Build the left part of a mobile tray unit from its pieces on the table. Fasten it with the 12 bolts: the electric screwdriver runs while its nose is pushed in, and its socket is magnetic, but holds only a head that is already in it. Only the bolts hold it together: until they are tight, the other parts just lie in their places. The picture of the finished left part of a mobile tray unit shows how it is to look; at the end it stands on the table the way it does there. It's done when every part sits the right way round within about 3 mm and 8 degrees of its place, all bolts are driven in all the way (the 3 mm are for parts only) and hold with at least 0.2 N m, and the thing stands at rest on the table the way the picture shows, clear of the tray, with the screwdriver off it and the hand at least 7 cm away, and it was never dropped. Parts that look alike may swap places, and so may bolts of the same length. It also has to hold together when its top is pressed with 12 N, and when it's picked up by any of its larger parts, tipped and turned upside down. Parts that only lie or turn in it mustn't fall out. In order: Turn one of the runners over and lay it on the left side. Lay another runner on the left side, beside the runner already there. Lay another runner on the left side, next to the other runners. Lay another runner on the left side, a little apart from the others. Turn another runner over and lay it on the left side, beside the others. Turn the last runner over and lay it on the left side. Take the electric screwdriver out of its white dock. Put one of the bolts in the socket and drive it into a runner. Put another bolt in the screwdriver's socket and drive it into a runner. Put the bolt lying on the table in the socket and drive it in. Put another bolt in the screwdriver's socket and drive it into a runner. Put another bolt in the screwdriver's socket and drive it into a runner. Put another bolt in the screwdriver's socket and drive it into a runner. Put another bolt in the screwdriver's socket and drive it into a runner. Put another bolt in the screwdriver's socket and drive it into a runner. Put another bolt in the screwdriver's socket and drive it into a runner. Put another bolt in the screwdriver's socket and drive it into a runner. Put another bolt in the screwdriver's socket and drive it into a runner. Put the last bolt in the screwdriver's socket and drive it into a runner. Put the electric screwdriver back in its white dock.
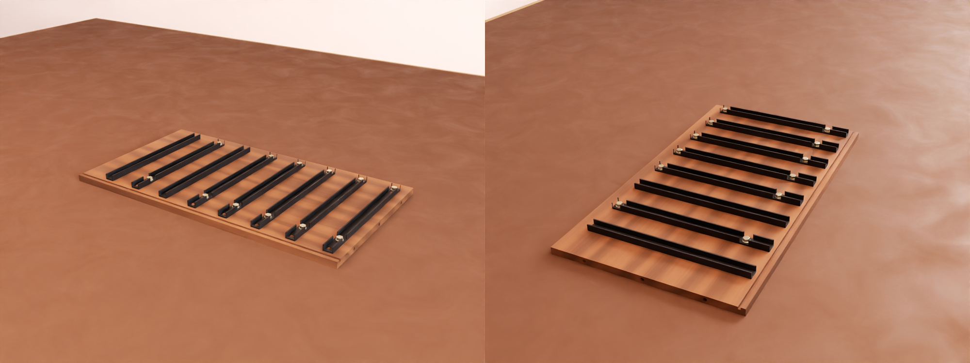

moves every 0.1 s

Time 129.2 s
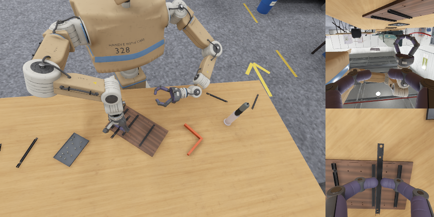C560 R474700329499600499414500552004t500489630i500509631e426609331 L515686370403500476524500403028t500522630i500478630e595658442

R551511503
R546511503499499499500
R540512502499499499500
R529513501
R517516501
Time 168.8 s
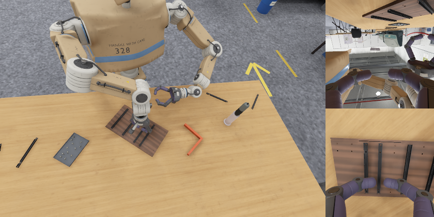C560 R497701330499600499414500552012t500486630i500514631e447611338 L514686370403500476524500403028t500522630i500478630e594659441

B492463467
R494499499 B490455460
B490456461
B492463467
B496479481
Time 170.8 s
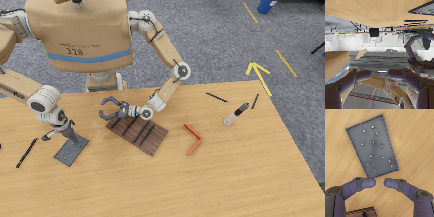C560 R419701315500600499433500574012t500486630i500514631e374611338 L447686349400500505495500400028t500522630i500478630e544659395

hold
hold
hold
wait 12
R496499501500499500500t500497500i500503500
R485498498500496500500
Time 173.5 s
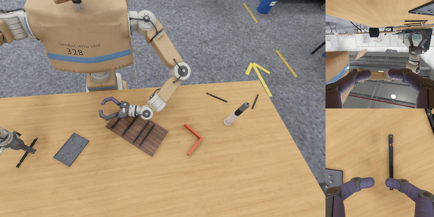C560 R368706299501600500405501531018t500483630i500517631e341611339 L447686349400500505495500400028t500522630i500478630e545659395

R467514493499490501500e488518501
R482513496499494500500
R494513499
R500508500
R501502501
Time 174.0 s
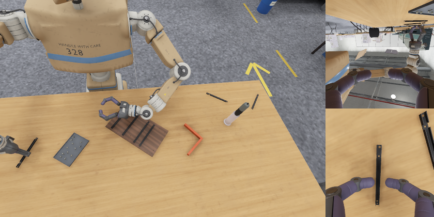C560 R362713296500600500403500523018t500483630i500517631e338617339 L447686349400500505495500400028t500522630i500478630e545659395

hold
hold
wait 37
R500499502
R501505502
R502513502500499500500
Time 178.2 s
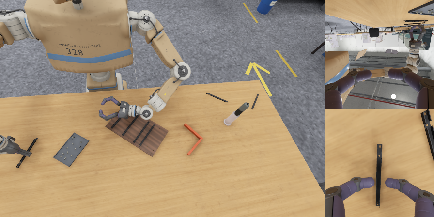C560 R362715296501600500403501523018t500483630i500517631e338618339 L447686349400500505495500400028t500522630i500478630e545659395

R502514501
R501510501
hold
R500500501
hold
Rt500506500i500495499
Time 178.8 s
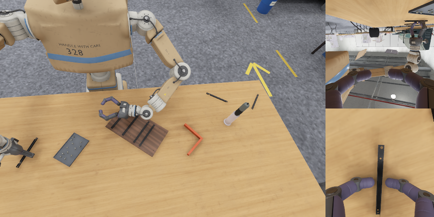C560 R362719296500600500403500523017t500483630i500517631e339621338 L447686349400500505495500400028t500522630i500478630e545659395

hold
Rt500505500i500495500
R500499502t500503500i500495500
Rt500503500i500495500
Rt500498500i500495500
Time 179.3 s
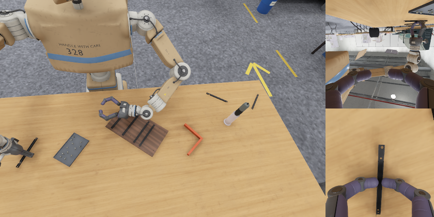C560 R362719296500600500403500523005t500489630i500511631e339621338 L447686349400500505495500400028t500522630i500478630e545659395

Rt500500499i500496498
Rt500502498i500495497
Rt500505498
Ri500496498
Ri500495497
Ri500493497
Rt500505497i500493496
Ri500492496
Rt500506497i500491495
Rt500507496i500490494
hold
Ri500489493
Rt500508495i500488493
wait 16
R500498501
R499491502
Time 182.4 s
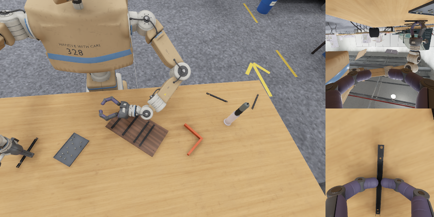C560 R362719296500600500403500523004t500489630i500510631e339621338 L447686349400500505495500400028t500522630i500478630e545659395

R499480503
R499471506
R499468510
R499470517
R498474525
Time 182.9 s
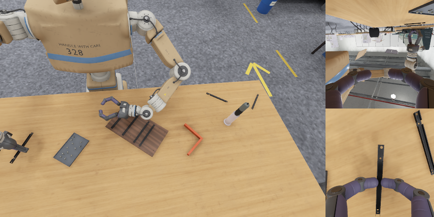C560 R362706300501600499403501523004t500489630i500510631e333613341 L447686349400500505495500400028t500522630i500478630e545659395

R497480525
R497485520
R498491512
hold
hold
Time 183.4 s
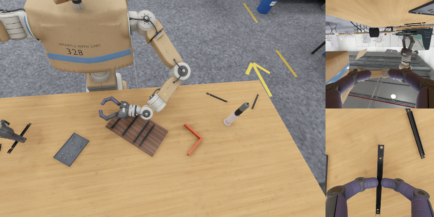C560 R360700308501600499403501523004t500489630i500510631e326609345 L447686349400500505495500400028t500522630i500478630e545659395

hold
hold
hold
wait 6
B500503501
B501512506
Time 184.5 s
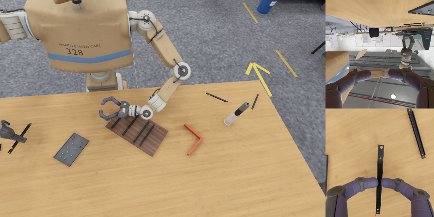C560 R361700308501600500403501522004t500489630i500510631e327609345 L447686350400500505495500400028t500522630i500478630e545659395

B502526513
B502540520
B502552525
B503560529
B503562530
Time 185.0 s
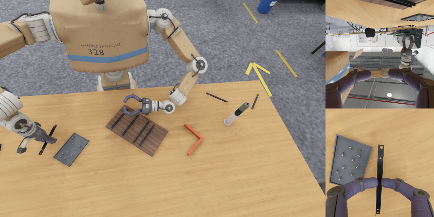C560 R396700308500600500401500514004t500489630i500510631e355609341 L479686356400500496504500400028t500522630i500478630e569659408

B502561529
B502554526
B502543521
B502530515
B501515508
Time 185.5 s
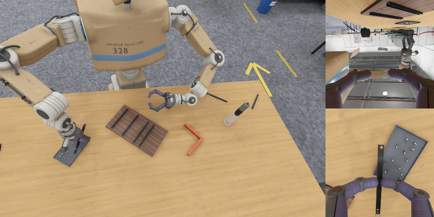C560 R428700310500600500400500506004t500489630i500510631e387609341 L507686365401500489511500401028t500522630i500478630e595659424

hold
hold
hold
hold
hold
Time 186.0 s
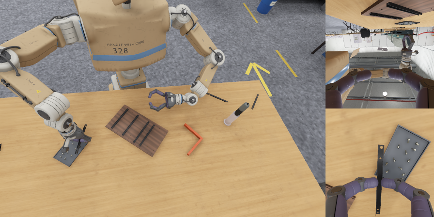C560 R428700310500600500400500506004t500489630i500510631e389609340 L506686365401500489511500401028t500522630i500478630e596659426

hold
hold
hold
hold
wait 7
R502498502
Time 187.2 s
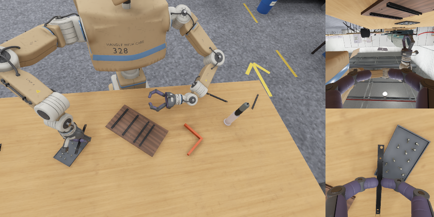C560 R428700310500600500400500506004t500489630i500510631e389609340 L506686365401500489511500401028t500522630i500478630e596659425

R511497506500502500500
R522496510500504500500
R534496512500507500500
R543497514500509500500
R548497516500510500500
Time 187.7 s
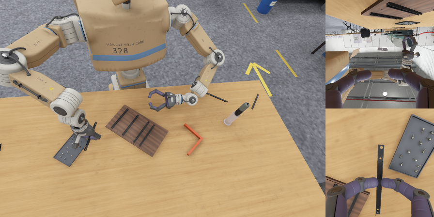C560 R441699315500600500401500516004t500489630i500510631e397609338 L506686365401500489511500401028t500522630i500478630e596659425

R548497518500510500500
R548500519500510500500
R548503519500510499500e544497499
R549505518500510499500
R548505517500510500500
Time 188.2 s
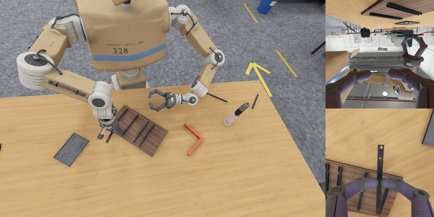C560 R466700325500600500406500533004t500489630i500510631e418609338 L506686365401500489511500401028t500522630i500478630e596659425

R547508517500510500500
R544510517499510499500
R540512516499509499500
R534513513500507499500
R522516508500505499500
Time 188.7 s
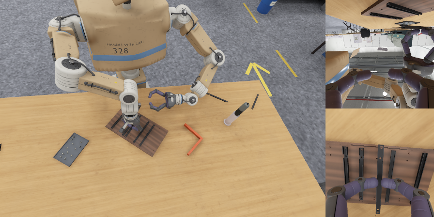C560 R488706333500600500413500548004t500489630i500510631e440615342 L507686365401500489511500401028t500522630i500478630e596659425

R510518504
R502517502
R499514501
R498508501
R499502501
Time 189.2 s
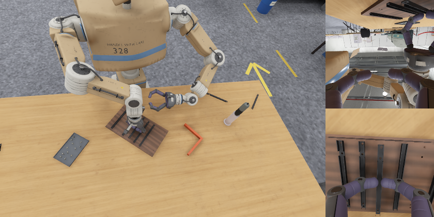C560 R491714334500600500414501550004t500489630i500510631e443621343 L506686365401500489511500401028t500522630i500478630e596659425

hold
hold
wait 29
R497500500
R495503500500501500500
R494504500
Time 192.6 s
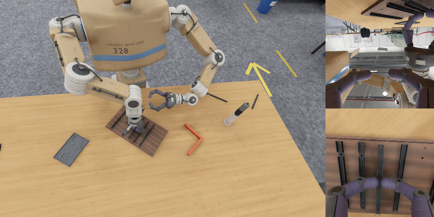C560 R490715334501600499414501551004t500489630i500510631e443622343 L507686365401500489511500401028t500522630i500478630e596659425

hold
hold
R498499501
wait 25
R499499501
hold
R499500502
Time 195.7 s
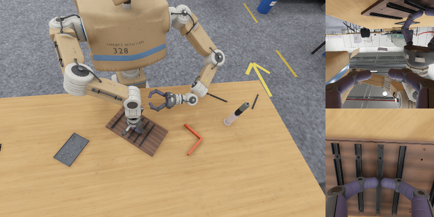C560 R490716334500600499414501551004t500489630i500510631e442622342 L507686365401500489511500401028t500522630i500478630e596659425

hold
hold
R498499501
hold
hold
R499499501
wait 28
R499498501
hold
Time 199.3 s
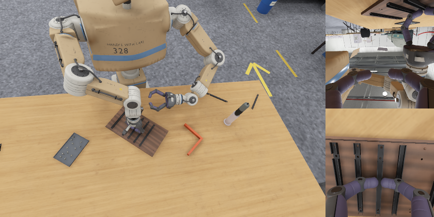C560 R490716335501600500414501551004t500489630i500510631e442622342 L507686365401500489511500401028t500522630i500478630e596659425

R499498500
hold
R498499500
hold
R498500501
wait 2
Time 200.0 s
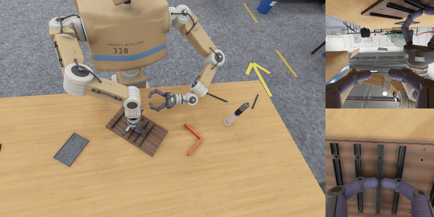C560 R489716334501600499414501551004t500489630i500510631e442622342 L507686365401500489511500401028t500522630i500478630e596659425

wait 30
R499499500
R499497500
hold
R499498501
R499500501
hold
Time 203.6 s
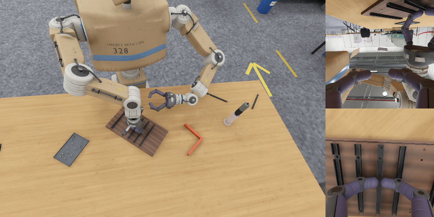C560 R490716334501600500414501551004t500489630i500510631e442622342 L507686365401500489511500401028t500522630i500478630e596659425

R499500501
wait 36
R499498501
hold
R500499501
hold
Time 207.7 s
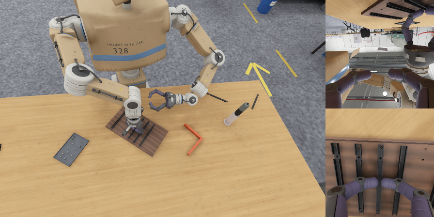C560 R490717334500600500414501551004t500489630i500510631e442622343 L507686365401500489511500401028t500522630i500478630e596659425

hold
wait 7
Ri500489494
hold
hold
Ri500488493
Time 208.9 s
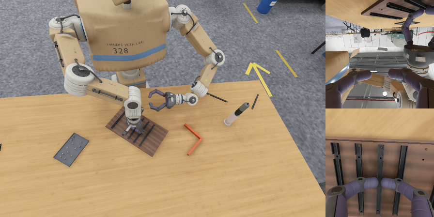C560 R490717334501600500414501551004t500489630i500510631e442623343 L507686365401500489511500401028t500522630i500478630e596659425

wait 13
R498499501
hold
R498500501t500505497i500493496
Rt500501499i500499499
Rt500498500i500502500
R498499500t500496500i500504500
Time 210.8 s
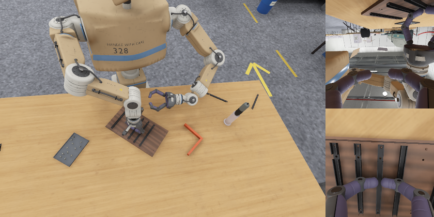C560 R490717334501600500414501551004t500489630i500510630e442623343 L507686365401500489511500401028t500522630i500478630e596659425

hold
Ri500503500
hold
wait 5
R498496501
R498488502
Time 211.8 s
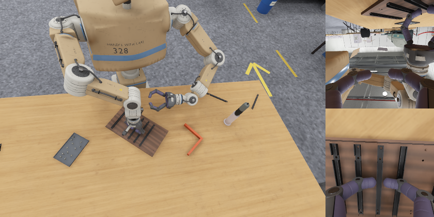C560 R490717334501600499414501551012t500485630i500514631e442623342 L507686365401500489511500401028t500522630i500478630e596659425

R498479502
R498470501
R499466500
R498471500
R499480501
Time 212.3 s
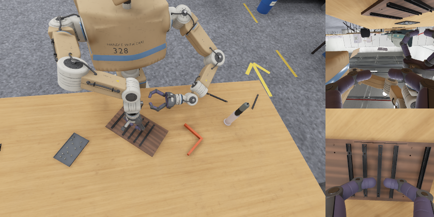C560 R489703334501600499414501551012t500485630i500514631e440614342 L507686365401500489511500401028t500522630i500478630e596659425

R499490500
hold
hold
hold
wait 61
B500499501
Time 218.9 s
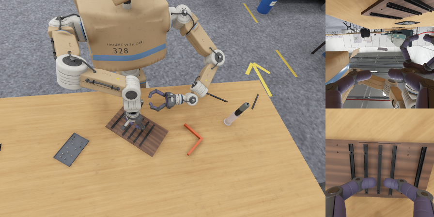C560 R489701334501600500414501551012t500485630i500514631e440613343 L507686365401500489511500401028t500522630i500478630e596659425

B497491511
B494477528
B492465542
B491462546
R498499501 B492469538
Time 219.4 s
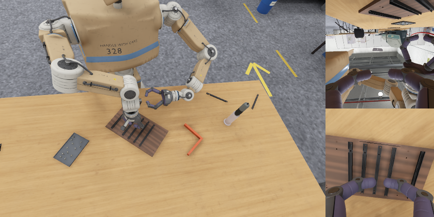C560 R487701334501600500409501542012t500485630i500514631e437613337 L501686367402500479521500402028t500522630i500478630e584659436

B496484520
hold
hold
hold
hold
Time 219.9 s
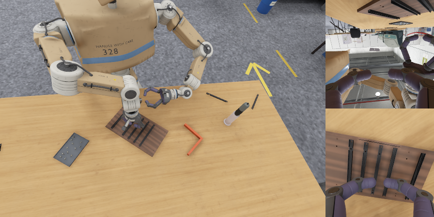C560 R488701334500600500408501539012t500485630i500514631e437613336 L501686367403500475525500403028t500522630i500478630e580659440

hold
hold
hold
hold
hold
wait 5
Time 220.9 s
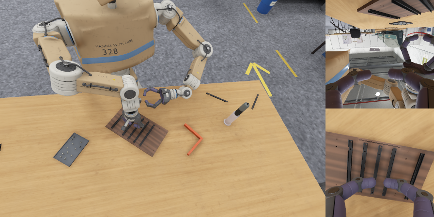C560 R487701334501600500408501539012t500485630i500514631e437613336 L500686367403500475525500403028t500522630i500478630e580659440

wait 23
R495499496500502500500t500497500i500503500
R487498487500507500500e492495497
R478499476500512500500
R471499467500517500500
R467500462500520500500
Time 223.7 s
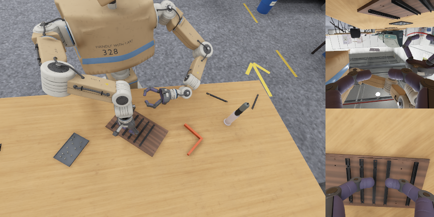C560 R480701325500600500415500553018t500483630i500517631e431612333 L500686367403500475525500403028t500522630i500478630e580659440

R464501460500522500500
R462501459500522500500
R462500460500522500500
R461500462499522500500
R456501464499523500500
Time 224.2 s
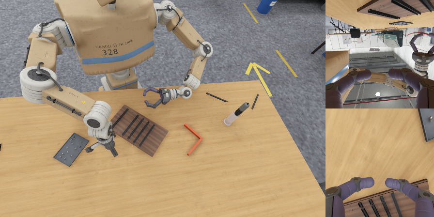C560 R462702303500600500443500582018t500483630i500517631e417614327 L500686367403500475525500403028t500522630i500478630e580659440

R453501468500523500500
R451501472500523500500
R451501476499522501500
R451501481499521501500
R447502483500523500500e475502499
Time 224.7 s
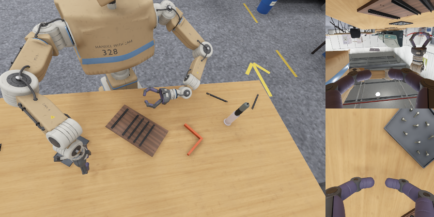C560 R438703287500600500480500598018t500483630i500517631e403617325 L500686367403500475525500403028t500522630i500478630e580659440

R445502485500523500500 Le498499498
R443501486500523500500
R445502490500522501500
R445499492499522501500
R445502496499522501500
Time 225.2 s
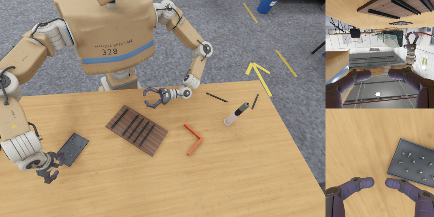C560 R409705279500600500521500598018t500483630i500517631e388619325 L500686367403500475525500403028t500522630i500478630e580659440

R445502499500522500500
R444502501500522500500
R446501504500522501500
R445500507500522501500
R446499511500522501500
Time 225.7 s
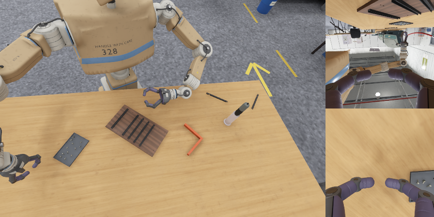C560 R381706278500600500557500582018t500483630i500517631e374621328 L500686367403500475525500403028t500522630i500478630e580659440

R447499515500523501500
R450500518500523501500
R451501520499522500500
R450501522500522500500
R451500524500522501500
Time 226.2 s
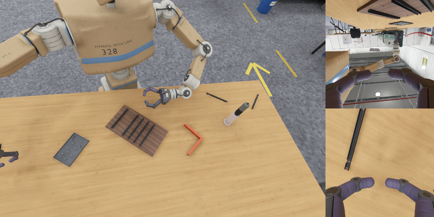C560 R353707285500600500585500552018t500483630i500517631e360623336 L500686367403500475525500403028t500522630i500478630e580659440

R456501523500521501500
R462502520500518500500
R470506515500514500500
R483510509500507501500e499504500
R493510505
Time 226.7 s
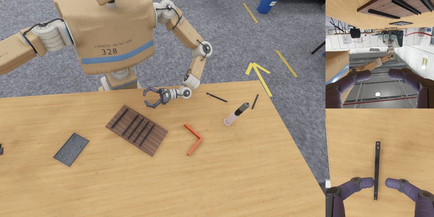C560 R335711292500600501596500527018t500483630i500517631e354626340 L500686367403500475525500403028t500522630i500478630e580659440

R499505502
hold
hold
hold
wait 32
R500504503500501500500
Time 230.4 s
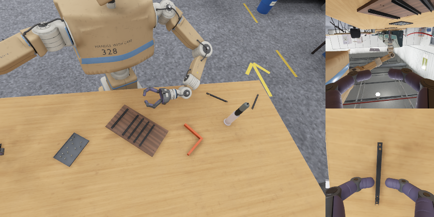C560 R334713292499600501596501527018t500483630i500517631e354626340 L500686367403500475525500403028t500522630i500478630e580659440

R498511504
R498513503
R499510502
R500505502
R501501501
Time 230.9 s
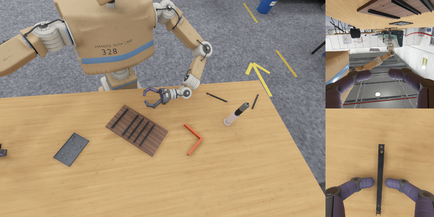C560 R334718293499600501597500526018t500483630i500517631e355629339 L500686367403500475525500403028t500522630i500478630e580659440

hold
R501498502
Rt500505500i500496500
Rt500506500i500495500
Ri500495500
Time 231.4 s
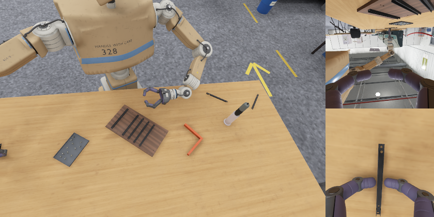C560 R334719293499600501597500526011t500487630i500514631e355629339 L500686367403500475525500403028t500522630i500478630e580659440

Rt500503500i500495500
Rt500503500i500495500
Rt500503500i500495500
Rt500499499i500498498
Rt500502498i500495496
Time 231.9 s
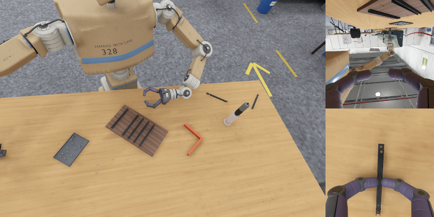C560 R334718293499600501597500526004t500489630i500510631e355629339 L500686367403500475525500403028t500522630i500478630e580659440

hold
Rt500504498i500494497
hold
Rt500505498i500493497
Rt500505497i500492496
